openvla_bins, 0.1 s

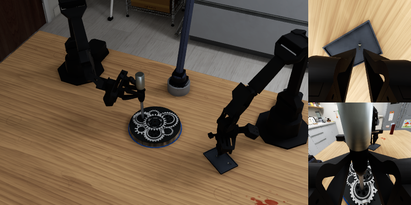R -49 -38 1603, 95 29 -6, -25 67 -70, 29. L 246 183 1561, -8 73 68, 3 -68 73, 14. Camera 1231, -1 -73 -68

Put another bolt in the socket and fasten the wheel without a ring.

126 130 124 136 130 126 96 128 129 129 128 128 128 54
